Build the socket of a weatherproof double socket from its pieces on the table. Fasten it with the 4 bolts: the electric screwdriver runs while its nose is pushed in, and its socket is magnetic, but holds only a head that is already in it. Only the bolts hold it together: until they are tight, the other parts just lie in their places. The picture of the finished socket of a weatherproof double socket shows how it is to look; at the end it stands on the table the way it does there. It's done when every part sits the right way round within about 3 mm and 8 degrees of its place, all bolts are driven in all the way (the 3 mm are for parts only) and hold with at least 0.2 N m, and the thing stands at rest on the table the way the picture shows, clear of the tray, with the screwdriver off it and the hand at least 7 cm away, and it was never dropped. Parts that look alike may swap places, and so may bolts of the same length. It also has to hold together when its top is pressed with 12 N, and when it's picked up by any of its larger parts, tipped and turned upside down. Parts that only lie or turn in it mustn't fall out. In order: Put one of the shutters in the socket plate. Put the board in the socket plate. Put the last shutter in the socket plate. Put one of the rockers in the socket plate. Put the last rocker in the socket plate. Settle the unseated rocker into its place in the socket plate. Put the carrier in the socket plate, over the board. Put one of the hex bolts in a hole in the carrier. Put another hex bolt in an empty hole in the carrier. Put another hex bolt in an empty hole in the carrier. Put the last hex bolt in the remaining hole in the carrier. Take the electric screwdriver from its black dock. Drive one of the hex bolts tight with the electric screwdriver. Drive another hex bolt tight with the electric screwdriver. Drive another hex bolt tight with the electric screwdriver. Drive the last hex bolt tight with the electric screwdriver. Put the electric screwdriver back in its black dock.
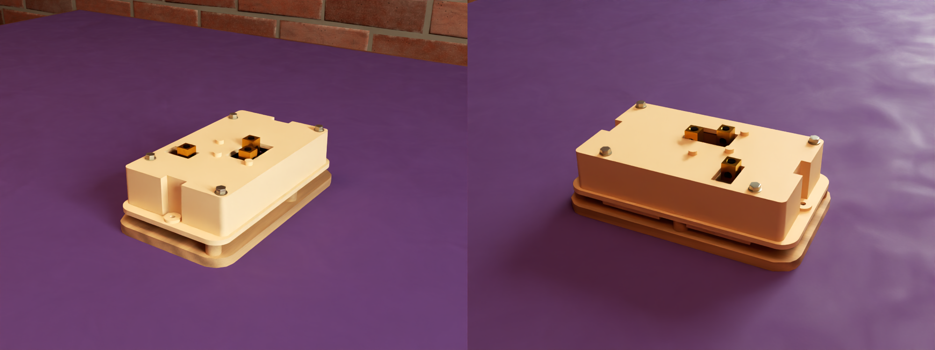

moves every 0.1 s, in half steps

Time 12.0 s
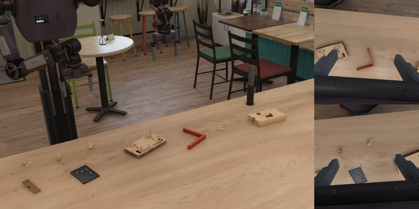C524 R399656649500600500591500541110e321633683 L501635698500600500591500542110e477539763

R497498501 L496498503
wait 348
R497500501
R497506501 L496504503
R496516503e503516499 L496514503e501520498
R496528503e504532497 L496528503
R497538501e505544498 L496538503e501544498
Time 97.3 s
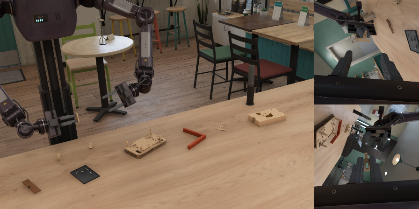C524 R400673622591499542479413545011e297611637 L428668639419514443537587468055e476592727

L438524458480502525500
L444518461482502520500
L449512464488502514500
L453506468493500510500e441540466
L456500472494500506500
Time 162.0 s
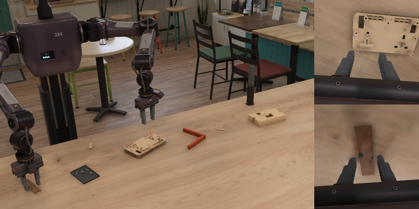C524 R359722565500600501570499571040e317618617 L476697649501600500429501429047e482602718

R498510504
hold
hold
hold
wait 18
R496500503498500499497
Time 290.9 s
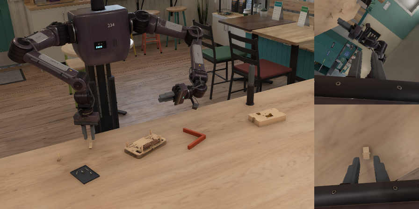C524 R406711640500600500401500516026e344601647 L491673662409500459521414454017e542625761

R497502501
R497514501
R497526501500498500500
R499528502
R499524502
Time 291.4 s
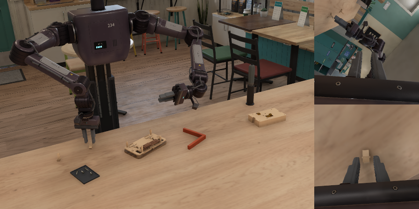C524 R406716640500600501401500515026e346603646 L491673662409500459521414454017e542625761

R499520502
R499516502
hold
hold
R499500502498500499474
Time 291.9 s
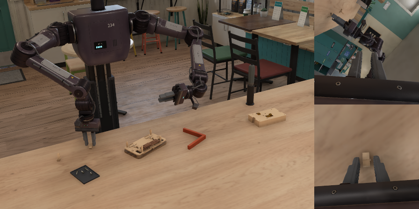C524 R406719640500600500401500515026e347605646 L491673662409500459521414454017e542625761

hold
hold
hold
hold
hold
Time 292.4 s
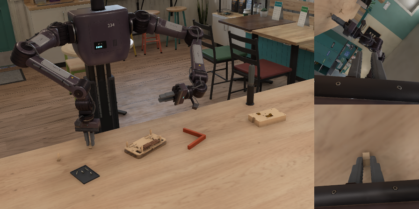C524 R406719640500600500401500515013e347605646 L491673662409500459521414454017e542625761

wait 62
L499498502500500500507
R497486501 L497498501504500500500
R497470501 L493500501513500500500
R504446502502502496500 L488502498526498502500
R512424502504506493500 L484504496541498504500
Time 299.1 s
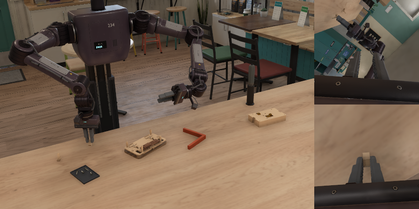C524 R407713640501600500401501516013e344602647 L490674662409503459522419445024e542624762

R535422507512518482500e474472511 L480506494550496504500
R561440512520532467500 L479506493552494505500
R578460515527540458500 L479506493554494504500
R582474516532540456500 L479506493556492505500
R581478514536538458500 L478506490554490504500
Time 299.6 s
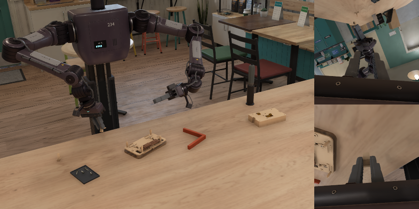C524 R423698643533593515414523546013e335602650 L484676659411519459530457415024e543621760

R581478514540538458500 L475508491550488504500
R583476515544536460500 L475506491544488503500
R580474516546532461500 L472508492537490504500
R578474515548530465500 L470510488528492503500
R577474514550528466500e517548498 L465512486520494501500
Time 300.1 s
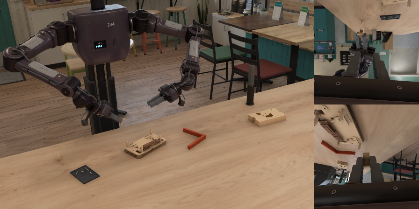C524 R446691647569565532443521580013e334613652 L477679656414532461540494408024e542623757

R570476513548522469500 L461514484513496500500e494514472
R556478510541516474500 L463514485
R541482508531512480500 L468510488
R526490507520508488500 L476508494
R515494506511504492500 L486502497
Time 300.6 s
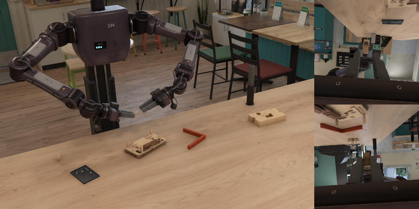C524 R460686649585536539458501591013e338624653 L468682652414534461541500409024e540626751

hold
hold
hold
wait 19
L494502499
L488504498
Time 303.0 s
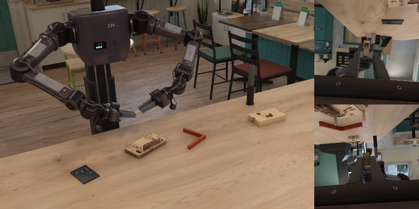C524 R461686649586534539459500591013e338625653 L467682652414534461541500409024e540627750

L486504497
L486504497
L488504498500502500500
L488502498
L492500498
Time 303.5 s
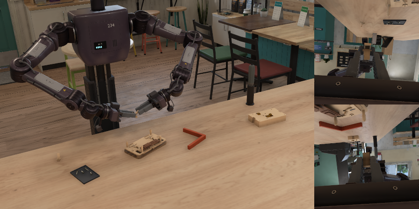C524 R461686649586534539459500591013e338625653 L464684650414534462540500408024e539628748

hold
hold
L501498503500500500477
hold
hold
hold
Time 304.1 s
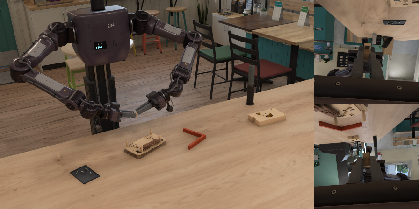C524 R461686649586534539459500591013e338625653 L464684650414534462540500408010e539628748

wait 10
R499498502500500500514
R499498502500500500510
hold
hold
hold
hold
hold
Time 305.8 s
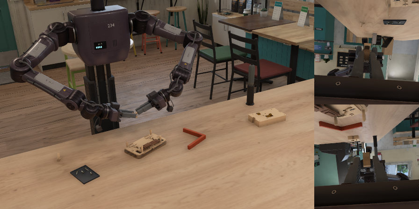C524 R461686649586534539459500591023e338625653 L464684650414534462540500408010e539628748

hold
R495498502
R486494497
R475490491
R468486488
R466484487
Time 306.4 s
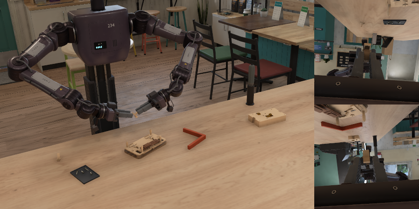C524 R456685647586534539459500591023e335623654 L464684650414534462540500408010e539628748

R473488490
R483492493
R492496498 L499500502
hold
hold
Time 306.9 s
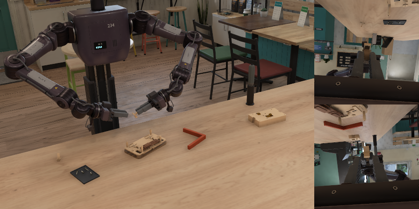C524 R452683645586534539459500591023e332621655 L464684650414534462540500408010e539628748

hold
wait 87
R495500502497498501500 L501500503497500496500
R483504498491496504500 L504502500495502488500
R466512491484494509500 L510506498492506477500
R445522484472488514500 L515510497488510462500
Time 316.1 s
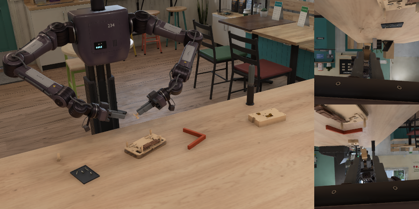C524 R447685643582542539455507589023e331619655 L465685650418543463537491407010e539626747

R427528479466484518500 L521514495485514451500
R416530475462480520500 L524516493484520446500
R410532473460476524500e492456498 L528518494486524445500
R412532474460474524500 L530516495488526446500e493458453
R412532474463472523500 L530516495488528446500
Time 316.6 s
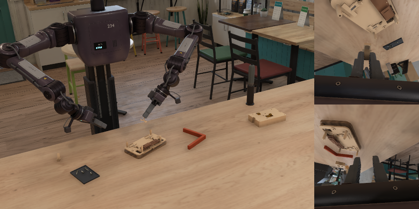C524 R423694636563570533434526571023e326608656 L473690647440574470505466406010e540616738

R411530475466470525500 L530514495491530445500
R409530474468468526500 L529514497494532447500
R410530473470466527500 L531514496498532449500
R409530472472464528500 L531514496500534450500
R409530472473462529500 L532512495504536450500
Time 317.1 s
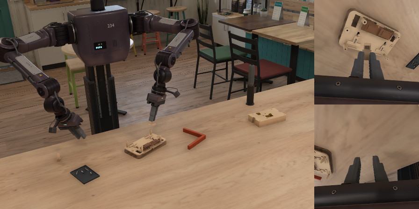C524 R398703627534591525410523538023e326602655 L481695646475595481459472413010e534606723

R410528470476462528500 L531512496506538451500e449462430
R413526472479464527500e514496491 L529516497508536455500
R419524477481466526500 L526522498510532460500e443482440
R432520484488472523500e507514495 L520534501509524471500
R451510485491478518500 L512534499504514484500
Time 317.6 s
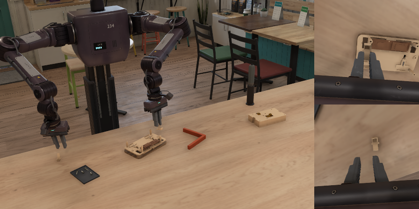C524 R376710620506599516400505506023e328600654 L488702645506599491430498429010e520600708

R467510494495484513500 L506534506
R482502495495490509500 L504520502
L503512504500500500500
hold
hold
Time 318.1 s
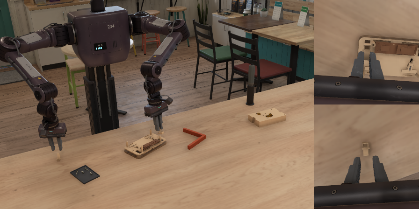C524 R373711619500599514400500499023e329601654 L489706644508599492429500430010e519603706

hold
R501498503
L501498503
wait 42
L501500503
L502508505
L502514505
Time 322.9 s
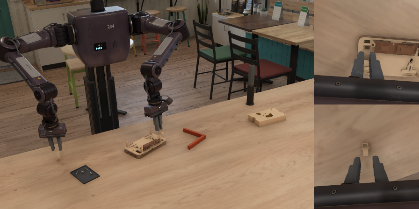C524 R373711619500599514400500500023e329601654 L489706645507599492429500430010e519603706

L503518504
L499520502
L496518503
L497512501500500500500
hold
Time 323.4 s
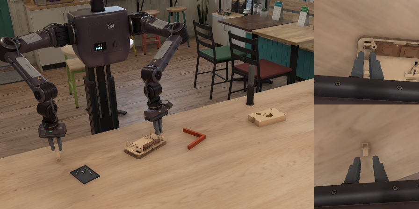C524 R373711619500599514400500500023e329601654 L488711645508599492429500430010e518606706

L501500503
hold
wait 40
L499502502
hold
L499504502
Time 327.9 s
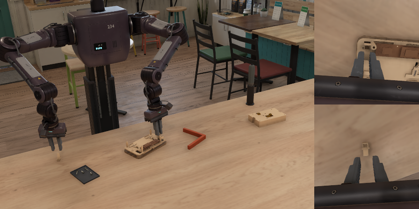C524 R373711619500599514400500500023e329601654 L488712645508599492429500430010e517607705

L501504503
L501504503
L501502503
L501502503
L501502503
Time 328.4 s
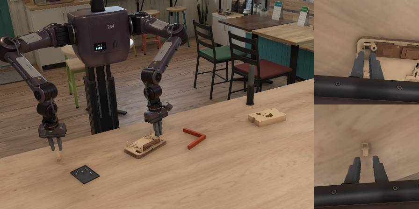C524 R373711619500599514400500500023e329601654 L488713644507599492429500430010e517607705

L501502503
L501504503
L501504503
L501502503
L501504503
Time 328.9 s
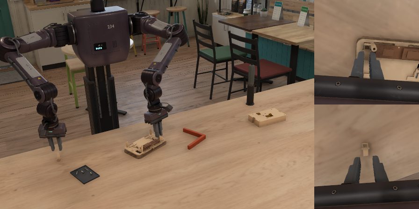C524 R373711619500599514400500500023e329601654 L488715644507599492429500430010e517608705

L501506503
L501506503
L501506503
L501506503
hold
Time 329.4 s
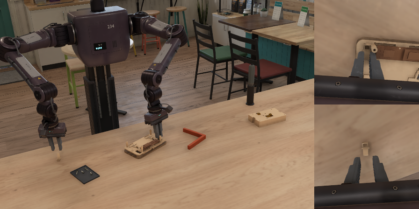C524 R373711619500599514400500500023e329601654 L488716644508599492429500430010e516609705

hold
hold
L501504503
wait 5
Le510566519
hold
hold
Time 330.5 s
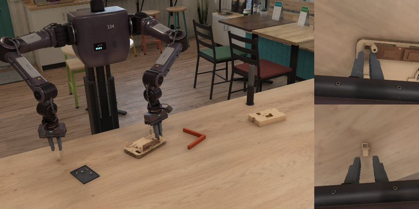C524 R373711619500599514400500500023e329601654 L488716644508599492429500430010e518617708

hold
hold
hold
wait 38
L502502505
L502502505500500500515
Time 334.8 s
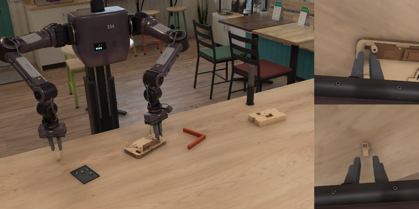C524 R373711619500599514400500500023e329601654 L488716644508599491429499430010e518617708

L502502505502500501504
hold
hold
L501494503
L499478502
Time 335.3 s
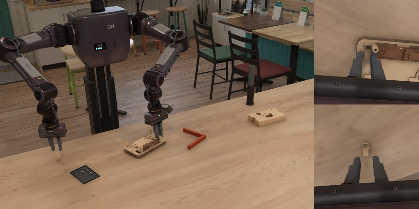C524 R373711619500599514400500500023e329601654 L488715645507599492429500430014e518617708

L499464502
L499454502
L501456503
L501466503
L501478503
